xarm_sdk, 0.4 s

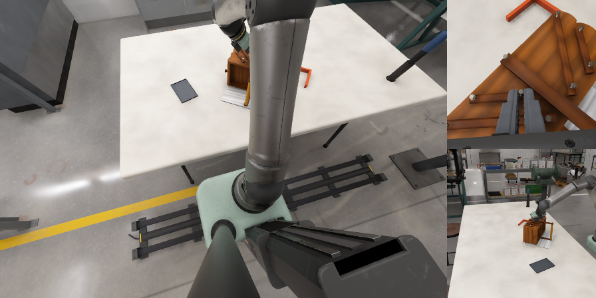R 587 -177 182, 6 -65 -76, -99 -15 4, 6. Base. Camera -11 134 616, 39 -11 -91, -28 -96 0
arm.set_servo_cartesian([587.4, -177.0, 181.8, 176.9, -40.6, -79.5])
arm.set_gripper_position(45)
base.move(0.0, 0.0, 0.0)

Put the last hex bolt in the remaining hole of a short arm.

arm.set_servo_cartesian([587.3, -177.0, 173.8, 176.9, -40.6, -79.5])
arm.set_gripper_position(0)
base.move(0.0, -0.2, 0.0)
